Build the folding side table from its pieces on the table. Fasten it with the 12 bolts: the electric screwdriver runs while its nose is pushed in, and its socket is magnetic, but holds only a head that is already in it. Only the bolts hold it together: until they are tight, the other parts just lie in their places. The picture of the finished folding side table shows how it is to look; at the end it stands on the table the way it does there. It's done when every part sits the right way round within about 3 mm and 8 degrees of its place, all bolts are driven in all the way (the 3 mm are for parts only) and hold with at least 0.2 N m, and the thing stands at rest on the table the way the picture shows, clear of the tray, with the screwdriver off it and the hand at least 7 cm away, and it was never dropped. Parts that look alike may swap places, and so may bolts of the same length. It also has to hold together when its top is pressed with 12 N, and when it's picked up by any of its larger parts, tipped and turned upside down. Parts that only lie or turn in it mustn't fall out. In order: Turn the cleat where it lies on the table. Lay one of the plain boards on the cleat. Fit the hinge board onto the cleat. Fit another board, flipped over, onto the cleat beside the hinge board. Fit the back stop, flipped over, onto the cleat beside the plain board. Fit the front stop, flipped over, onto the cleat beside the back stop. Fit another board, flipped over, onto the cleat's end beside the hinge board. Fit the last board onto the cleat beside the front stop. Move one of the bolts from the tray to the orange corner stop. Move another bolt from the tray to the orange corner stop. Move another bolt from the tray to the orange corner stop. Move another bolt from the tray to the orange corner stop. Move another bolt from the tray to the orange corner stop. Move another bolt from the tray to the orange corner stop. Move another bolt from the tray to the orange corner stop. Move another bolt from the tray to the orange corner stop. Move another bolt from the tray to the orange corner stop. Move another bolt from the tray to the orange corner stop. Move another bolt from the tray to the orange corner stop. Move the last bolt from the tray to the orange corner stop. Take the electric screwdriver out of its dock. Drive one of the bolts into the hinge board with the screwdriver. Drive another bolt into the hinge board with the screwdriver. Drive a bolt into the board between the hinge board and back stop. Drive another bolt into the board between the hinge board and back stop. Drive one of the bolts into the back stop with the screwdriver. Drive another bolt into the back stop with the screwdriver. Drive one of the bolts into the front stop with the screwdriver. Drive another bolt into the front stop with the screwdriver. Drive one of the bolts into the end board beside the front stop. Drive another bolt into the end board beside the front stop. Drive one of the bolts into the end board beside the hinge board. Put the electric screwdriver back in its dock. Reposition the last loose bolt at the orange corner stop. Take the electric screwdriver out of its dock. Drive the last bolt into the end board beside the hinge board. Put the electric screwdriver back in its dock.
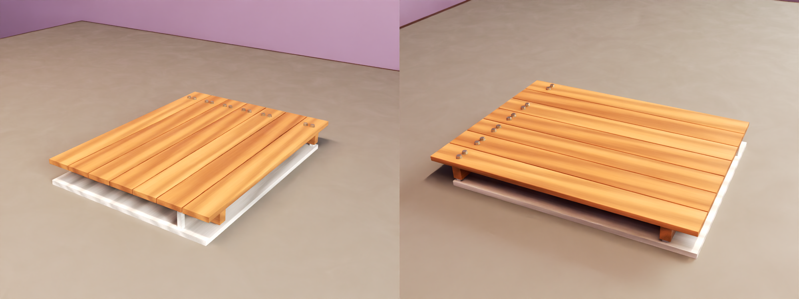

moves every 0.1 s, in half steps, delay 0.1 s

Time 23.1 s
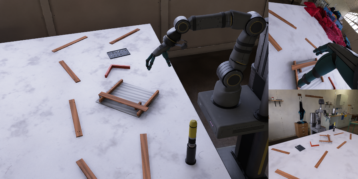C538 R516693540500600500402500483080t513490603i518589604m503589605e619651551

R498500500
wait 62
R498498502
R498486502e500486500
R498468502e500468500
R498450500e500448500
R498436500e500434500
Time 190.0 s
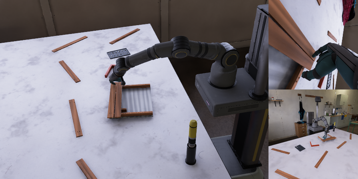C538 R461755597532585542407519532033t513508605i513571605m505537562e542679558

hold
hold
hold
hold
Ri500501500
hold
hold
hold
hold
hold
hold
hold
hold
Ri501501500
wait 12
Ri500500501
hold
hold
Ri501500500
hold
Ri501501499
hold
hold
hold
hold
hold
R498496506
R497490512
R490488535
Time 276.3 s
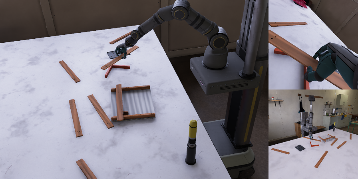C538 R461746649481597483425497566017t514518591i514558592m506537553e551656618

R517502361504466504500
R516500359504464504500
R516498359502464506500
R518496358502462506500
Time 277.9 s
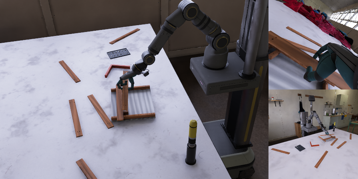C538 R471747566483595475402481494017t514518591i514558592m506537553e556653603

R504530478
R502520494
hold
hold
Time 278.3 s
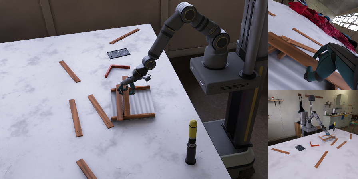C538 R472751563483595474402481491016t514518591i514558593m506537553e554655602

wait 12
Ri502487494
hold
hold
hold
hold
R500500502
R500502502498500500500
R500508502496500500500
R498516502490498501500
R498524502486498503500
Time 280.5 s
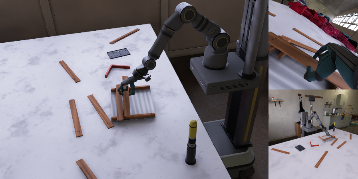C538 R472752563483595473402480491016t514518591i514558593m506537553e553655603

R498528502484496503500
R500528502486498503500
R500524502490498501500
R500520502
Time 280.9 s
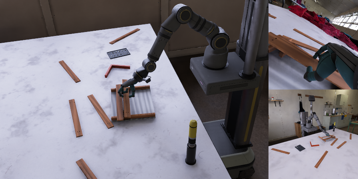C538 R472756563483592466403478491016t514518591i514558593m506537553e549659608

R500514500
R500510502
R500506500
hold
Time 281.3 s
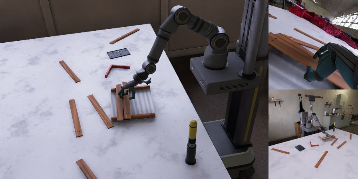C538 R472759563483592464403478492016t514518591i514558593m506537553e547661610

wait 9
Rt500510496
hold
hold
hold
hold
hold
hold
hold
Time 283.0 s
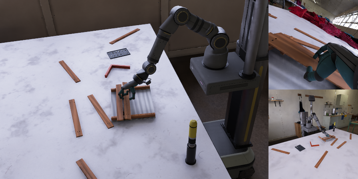C538 R472759563483592464403478492016t514518591i514558593m506537553e547661609

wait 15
R502500500
R502502500
hold
R500504500
hold
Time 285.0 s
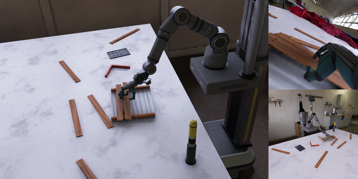C538 R472759563483592464403478492016t514518591i514558593m506537553e547661609

R498504500
R500504502
R500502502
hold
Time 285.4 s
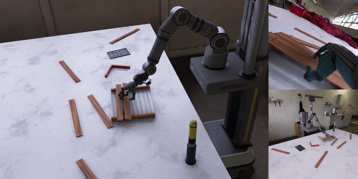C538 R472760563483592464403478491016t514518591i514558593m506537553e547662609

hold
Ri503486493
hold
hold
R500498500
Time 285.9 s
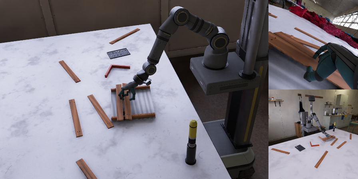C538 R472760563483592464403478492016t514518591i515558592m506537553e547662609

hold
Rt499510496
hold
hold
Rt500509497i501489495
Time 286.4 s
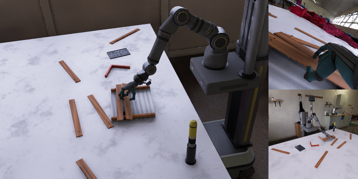C538 R472760563483592464403478492016t514518591i515558592m506537553e547662609

Rt500504498i500495498
Rt500499500i500501500
hold
Rt500497500i500502500
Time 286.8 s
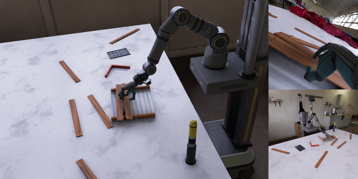C538 R472760563483592464403478492017t513518591i514558592m506537553e547662609

Rt500497500i500503500
Rt499494500i499507500m500499504
Rt499491501i498511500m500499506
Rt499493501m500499507
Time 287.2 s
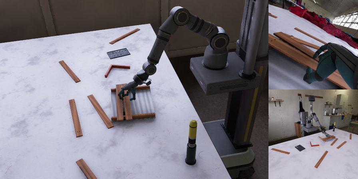C538 R472760563483592464403478492022t513514591i514562593m506537554e547662609

Ri499505500m500500505
Rt500499500m500500503
Rm500500502
hold
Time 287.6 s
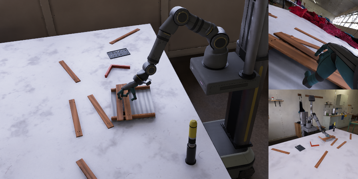C538 R472760563483592464403478492033t513508592i513571593m506536562e547662609

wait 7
R500496502
R500488502
R500476502
R500460500
R498452500
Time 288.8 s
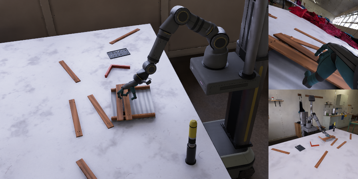C538 R472757563483592464403478492033t513508592i513571593m506536562e548660610

R498456500
R498468500
hold
R500492500
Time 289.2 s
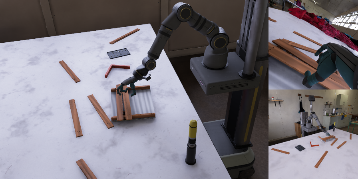C538 R472752563483592464403478492033t513508592i513571593m506536562e551657610

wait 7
Rt501500501i500501502
Rt501497506i499505507
Rt501491511i499512511
Rt499485510i500515509
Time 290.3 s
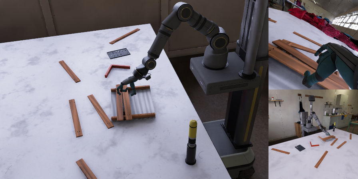C538 R472751563483592464403478492037t513506596i512575598m506536562e551657610

Rt501486505i501511503
Rt500493500
Rt500497499
hold
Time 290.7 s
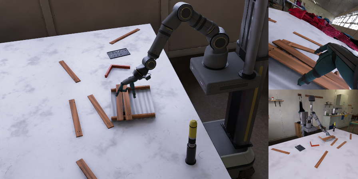C538 R472751563483592464403478492058t514491604i513589604m506536562e551657610

Rt499498500
hold
hold
hold
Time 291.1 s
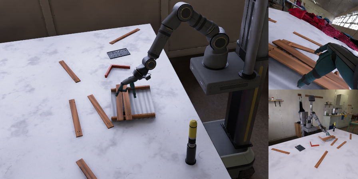C538 R472751563483592464403478492061t513489603i513589604m506536562e551657610

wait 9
R500500498t500503501i500495502
R503500480504500500500t500509502i500487502
R505502452508502497500t500513501i500484501
R509504421514504495500t500512500
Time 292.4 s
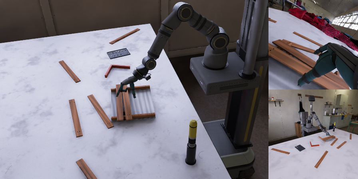C538 R472752562483592464403478491054t513493604i513583605m506536562e551657609

R511506399518506493500t500509499i500497499
R513508391520506493500t500499500i500498500
R513508393520506495500t500506500i500491500m500500499
R510512417t500514500i501483499m500500498
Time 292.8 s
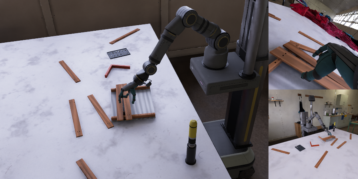C538 R473753550486595472402483492037t513505604i513573605m506536562e555658592

R504520448t501521498i502479497m500500497
R496522476t500498500i500507501m500500501
R487520493i499514501
R484512497i499514501
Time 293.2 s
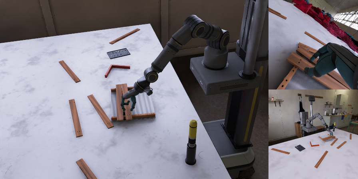C538 R474756539486597478401484493015t513518604i514557604m506536560e560663577

R480504499
R482500501
R486498501
hold
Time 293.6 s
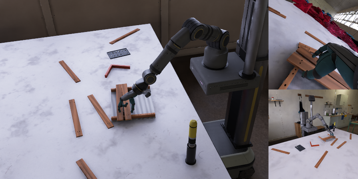C538 R472757539486597478402484493033t513508605i513570605m506536562e559666576

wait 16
R498500502
hold
R496500502
hold
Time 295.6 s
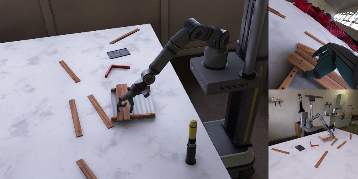C538 R471757539486596478402484493033t513507605i513570605m506536562e558666576

hold
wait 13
R504498502
R508498503
R511492511504500500500
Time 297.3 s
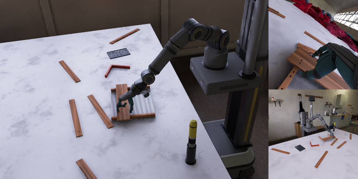C538 R470757539486597478402484493033t513507605i513570605m506536562e558666577

R508486524506500500500
R501484548514502501500
R495488575522502502500
R490492595528504502500
